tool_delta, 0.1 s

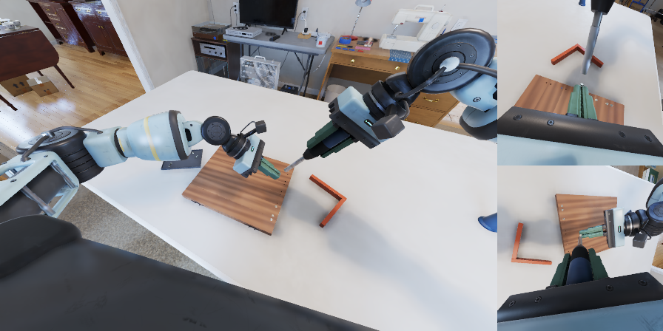R 161 263 274, -48 87 12, -84 -49 22, 32. L 77 389 293, 76 61 -20, -26 1 -97, 2. Base. Head 14 50. Camera 1255, 0 77 64, 100 0 0

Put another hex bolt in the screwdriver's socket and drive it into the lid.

R500500499500500500468 L513500500500501498498 B500500500 E500500
